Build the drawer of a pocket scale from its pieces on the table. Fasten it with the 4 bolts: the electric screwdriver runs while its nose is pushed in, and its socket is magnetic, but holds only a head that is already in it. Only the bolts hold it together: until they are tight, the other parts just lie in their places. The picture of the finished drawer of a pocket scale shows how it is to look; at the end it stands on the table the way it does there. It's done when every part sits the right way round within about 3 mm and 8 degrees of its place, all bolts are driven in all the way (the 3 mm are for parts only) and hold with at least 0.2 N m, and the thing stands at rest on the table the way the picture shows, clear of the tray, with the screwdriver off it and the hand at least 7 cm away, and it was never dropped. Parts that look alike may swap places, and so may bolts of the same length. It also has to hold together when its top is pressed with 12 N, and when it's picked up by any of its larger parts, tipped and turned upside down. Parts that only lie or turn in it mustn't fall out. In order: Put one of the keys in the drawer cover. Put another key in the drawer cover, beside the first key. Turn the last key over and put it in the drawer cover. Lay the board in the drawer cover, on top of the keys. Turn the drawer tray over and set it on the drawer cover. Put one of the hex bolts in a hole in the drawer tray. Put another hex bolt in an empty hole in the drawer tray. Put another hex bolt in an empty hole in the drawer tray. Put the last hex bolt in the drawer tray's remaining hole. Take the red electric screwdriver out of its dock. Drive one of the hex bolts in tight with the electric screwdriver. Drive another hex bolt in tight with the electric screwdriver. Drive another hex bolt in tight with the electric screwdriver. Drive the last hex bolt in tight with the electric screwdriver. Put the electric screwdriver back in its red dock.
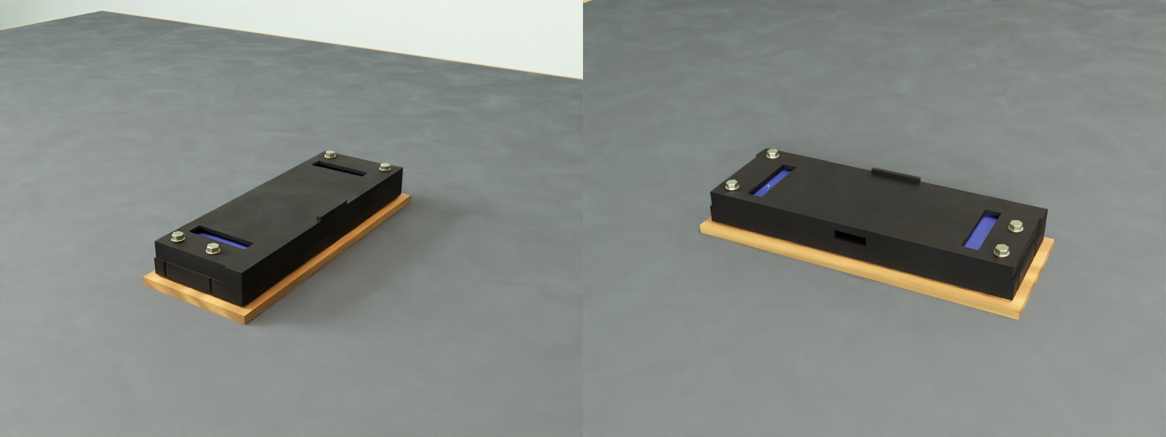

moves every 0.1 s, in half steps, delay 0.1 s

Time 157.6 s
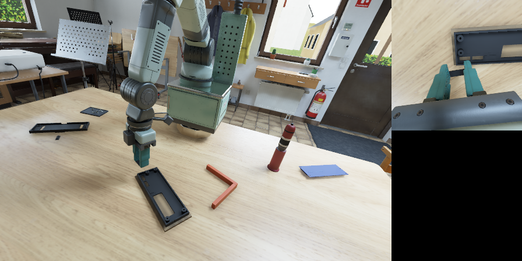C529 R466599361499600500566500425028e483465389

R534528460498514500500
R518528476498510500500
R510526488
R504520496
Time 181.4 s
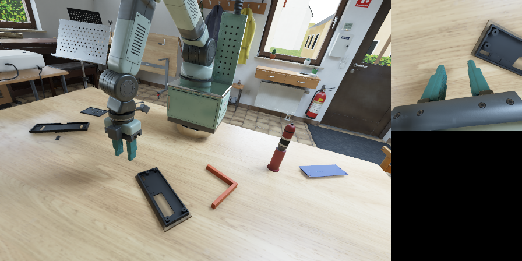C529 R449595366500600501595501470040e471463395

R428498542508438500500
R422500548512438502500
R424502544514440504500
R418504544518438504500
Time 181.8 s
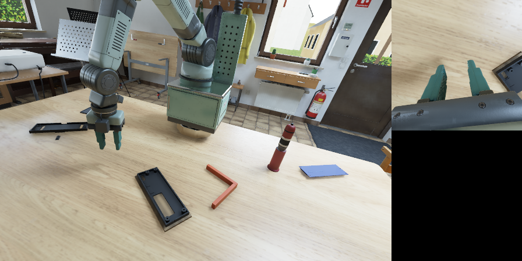C529 R434594375498600507599501515040e459464402

R420504540518440508500
R418506542520440512500
R418508542520440516500
R418510542520440518500
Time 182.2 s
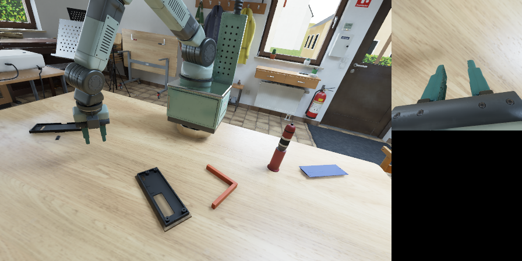C529 R417595384488598517583501556040e454468403

R420512540518442522500
R422512536518444526500
R422512534516446530500
R422514534514446532500
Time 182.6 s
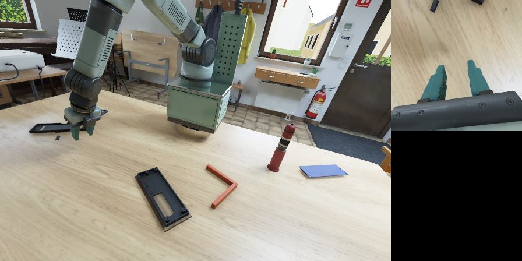C529 R400598392466592521553500585040e456472398

R426516530510446532500e605624385
R426514526506446536500e613674389
R422508522502444540500e592704417
R422508520498444542500
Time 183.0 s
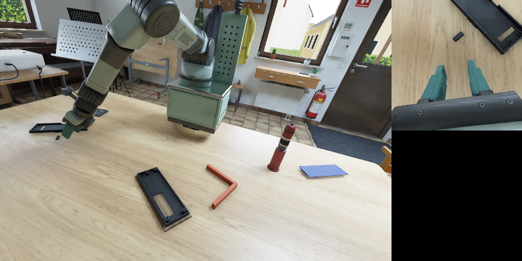C529 R384602400441580510516500599040e473496377

R426512520496446542500
R434512518494450538500e494684522
R450510514494462530500
R466508510494474522500e474578528
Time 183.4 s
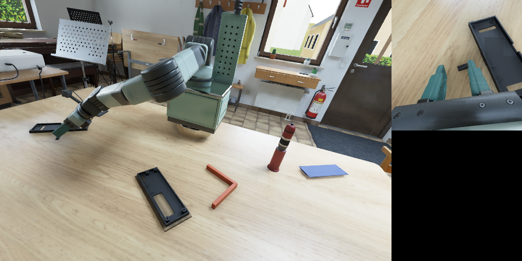C529 R370604404423562483479500598040e479536374

R482504506494484514500
R494502502
hold
hold
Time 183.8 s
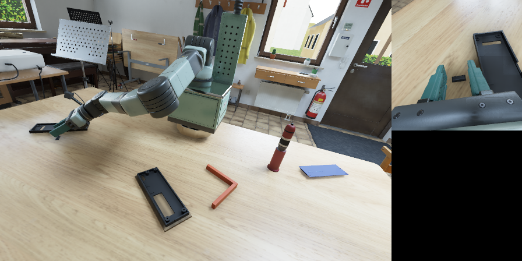C529 R365605406420553471466500594040e475547378

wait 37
R500502500500500500495
R500504500e494490500
R500510500
R500514500e488488500
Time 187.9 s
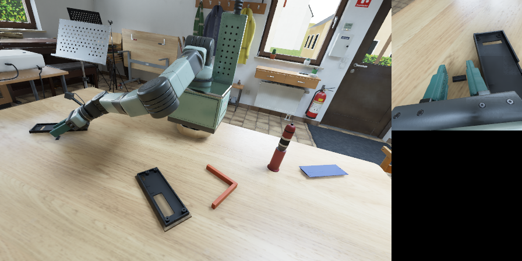C529 R365606406420553471466500594035e475546378

R502518502
R502516502
R502516502
R500512500
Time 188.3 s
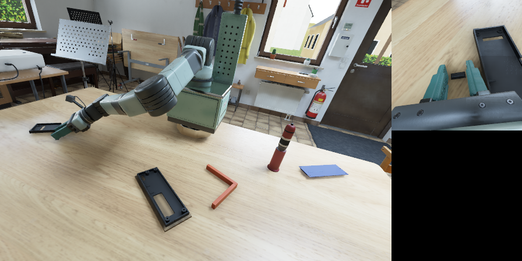C529 R366609406420553471466500594035e473546379

R500508500
hold
R500502500502500498491
hold
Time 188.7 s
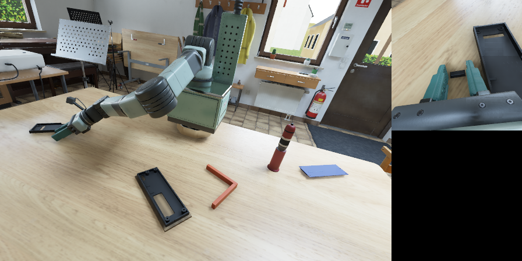C529 R366611406420552471466500594035e473547379

hold
hold
hold
R500502502500500500497
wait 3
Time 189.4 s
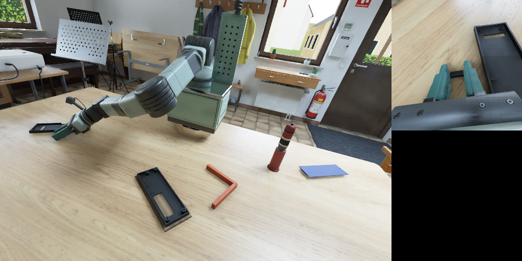C529 R366611405420553471466500594028e473547379

hold
R500500502
R500496502
R498492502502504494500
R496486500504508488500
R496486498506512476500
R498490500510516464500
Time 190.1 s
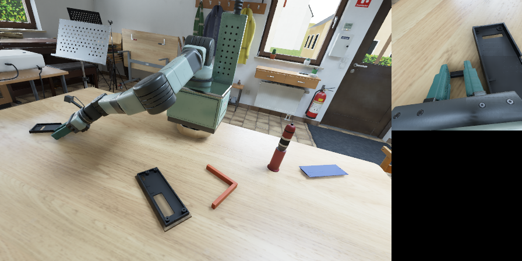C529 R365609406422557474468500595028e472543378

R498496502510520456500
R498500502512522452500
R498502502510520454500e412358554
R498498500508516460500
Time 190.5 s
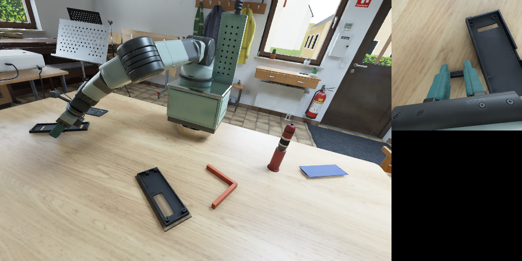C529 R365609406439578488482501598028e461518380

R498498500504514466500
R496500498502514464500e454474540
R496504500502518458500
R502508506504520452500
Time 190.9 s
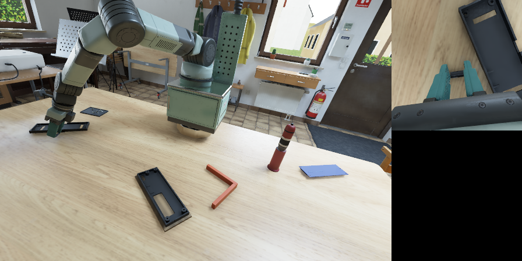C529 R364608405461592496493502600028e446501391

R502508506502522450500
R502508506498522448500
R502508506496524448500
R502506506494524450500
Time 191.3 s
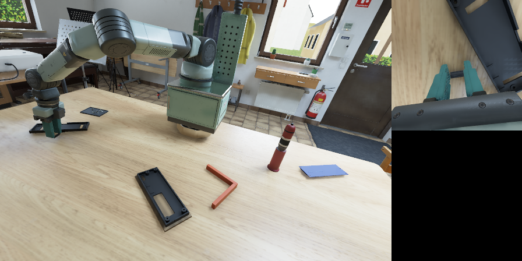C529 R364610406494600499508501600028e438510397

R504508502492520454500
R502508502492516462500
R500510500494512472500
R500508498496508484500
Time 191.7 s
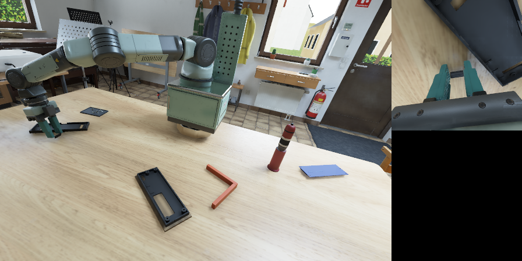C529 R364611407526596494523500597028e424523415

R500506500496504492500
R500504498
hold
hold
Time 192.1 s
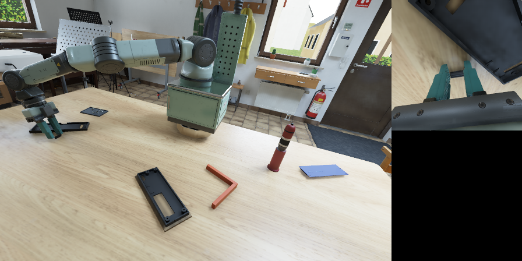C529 R364612407533594491527500596028e421529422

hold
hold
R500500500500500500508
hold
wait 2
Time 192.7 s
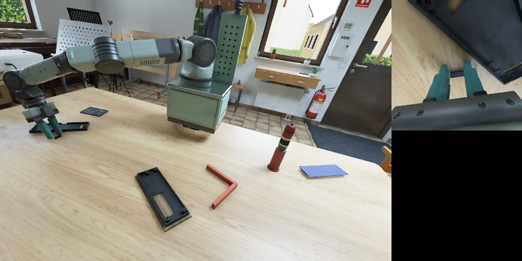C529 R364612407533594491527500596035e421529422

hold
hold
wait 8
R500496500
R500490500
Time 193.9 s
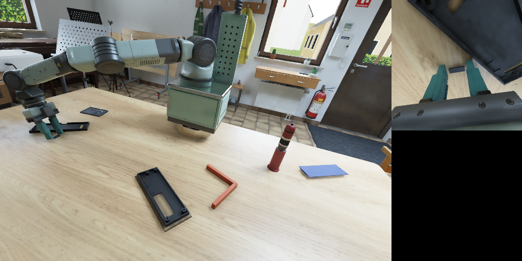C529 R364612407533594491527500596036e421529422

R500480500
R500468500500500500508
R500462500500506502500
R500460498502514502500
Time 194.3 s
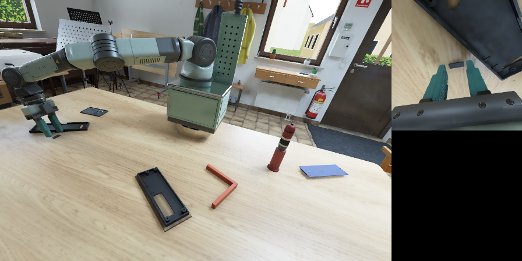C529 R364609407533594491527500596040e421526420

R498468494502526504500
R496482494504536508500
R496492492506544510500
R496496494506548510500
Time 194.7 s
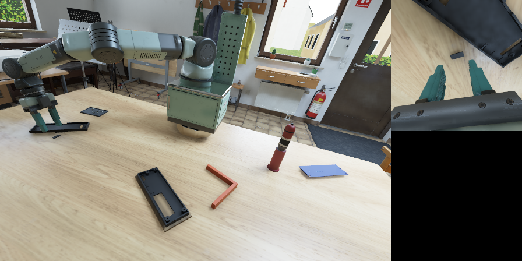C529 R364602406528595487543500590044e424517415

R496500494506550508500
R496502492508552508500
R496504492508552508500
R496504494510554508500
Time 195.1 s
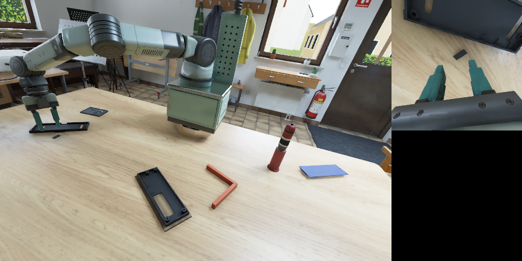C529 R363602405516597484572500570044e428512409

R496506496510552506500
R498506496510550506500
R500506496512552504500
R500506496512552502500
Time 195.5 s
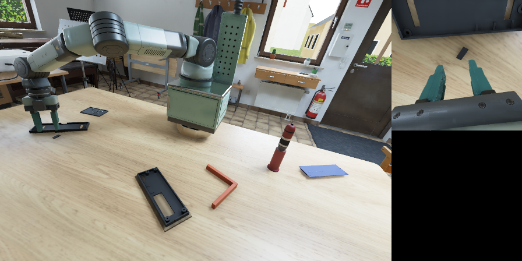C529 R362603404506599486593500538044e433511403

R500510496512552502500
R500510496512552502500
R500510496512550500500
R500508496510544500500
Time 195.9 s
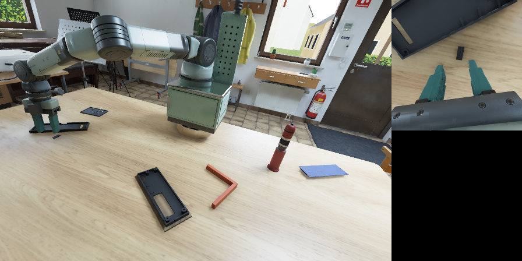C529 R362605403500600494600500500044e436513398

R500508498508534500500
R500504498504522500500
R500504500502512500500
hold
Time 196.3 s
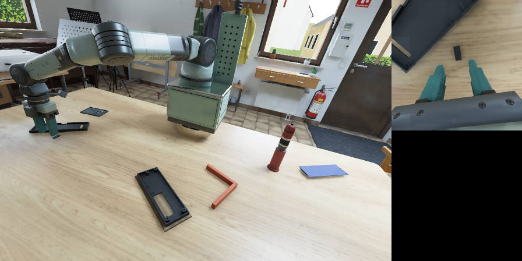C529 R362606403500600500597500475044e438517397

hold
hold
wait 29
R502502498500500500476
R502506498502500498500
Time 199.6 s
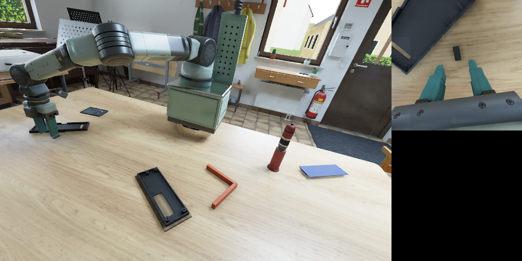C529 R362607403500600500596500473044e438517397

R504514498
R506520500504502498500
R506520498
R502520498
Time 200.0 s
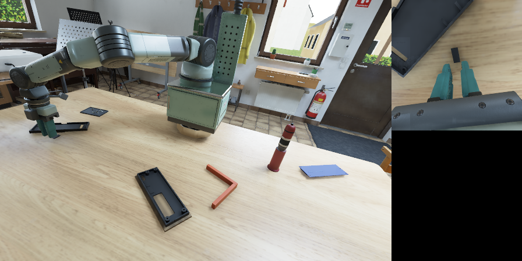C529 R363609403501600502596500473020e438519397

R500516500
R500512502
hold
hold
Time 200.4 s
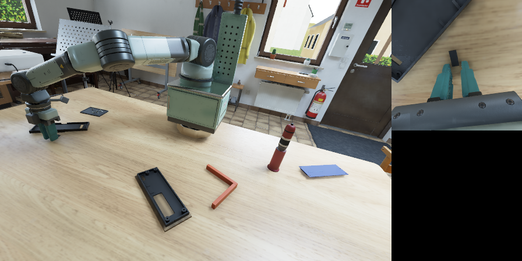C529 R363612403501600502596499473020e438521397

R500500500500500500490
hold
hold
hold
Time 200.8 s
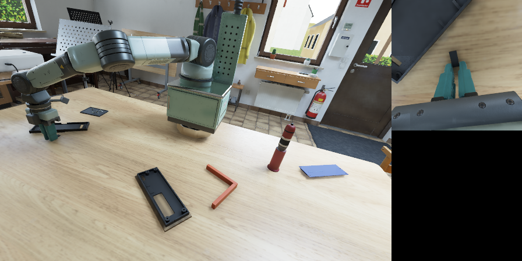C529 R363613403501600502596499473012e437521397

hold
R500500500500500500497
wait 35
R500494500
R500486500
R500472500
R504464498500498500500
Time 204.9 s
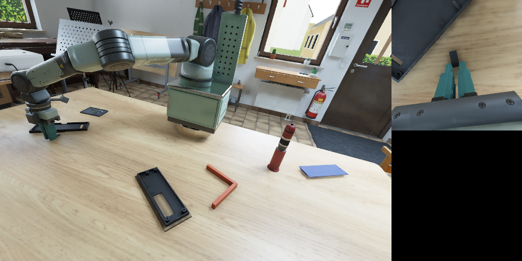C529 R363611403501600502596499473012e438520397

R516456492498496500500
R532456486498492500500
R550462476496488502500
R566472470494484502500
